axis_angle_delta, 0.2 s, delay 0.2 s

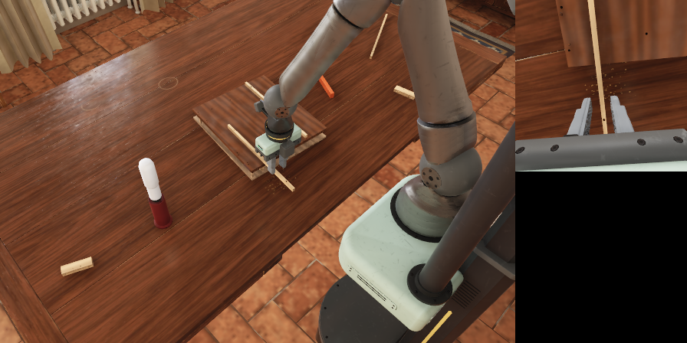R 397 134 80, 0 0 -100, -10 -99 0, 26. Base. Camera -122 673 963, 47 -43 -77, -67 -74 0

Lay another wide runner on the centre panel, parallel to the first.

position: 0.0 -0.1 -0.4; rotation: -0.14 -0.08 0.99 0.5
